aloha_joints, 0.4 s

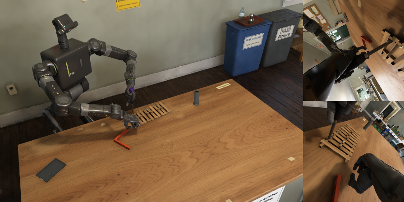R joints 79 20 -96 65 102 -41 -32, 570 -19 802, -1 0 -100, 39 92 0, 3, tips 18 33 107, 18 60 108, 7 43 74, -10 40 66, -21 39 60. L joints 39 52 -55 116 -135 19 111, 516 110 923, 94 -16 -29, 19 98 7, 0, tips 64 -97 79, 21 -29 73, 5 -27 62, -11 -25 57, -29 -45 74. Torso joints 282. Base. Camera 1502 -984 2001, -50 63 -59, 81 59 -5
[0.680, 0.915, -0.956, 2.026, -2.356, 0.335, 1.936, 0.00, 0.064, -0.097, 0.079, 0.021, -0.029, 0.073, 0.005, -0.027, 0.062, -0.011, -0.025, 0.057, -0.029, -0.045, 0.074, 1.370, 0.354, -1.676, 1.129, 1.772, -0.718, -0.552, 0.03, 0.018, 0.033, 0.107, 0.018, 0.060, 0.108, 0.007, 0.043, 0.074, -0.010, 0.040, 0.066, -0.021, 0.039, 0.060, 0.282, 0.000, 0.000, 0.000]

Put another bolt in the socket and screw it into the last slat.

[0.667, 0.915, -0.948, 2.028, -2.369, 0.327, 1.935, 0.00, 0.064, -0.096, 0.080, 0.022, -0.029, 0.069, 0.005, -0.028, 0.061, -0.011, -0.026, 0.054, -0.029, -0.045, 0.074, 1.371, 0.353, -1.675, 1.129, 1.772, -0.718, -0.552, 0.03, 0.018, 0.033, 0.107, 0.018, 0.061, 0.108, 0.007, 0.043, 0.074, -0.010, 0.040, 0.066, -0.021, 0.039, 0.059, 0.281, 0.000, 0.000, 0.000]
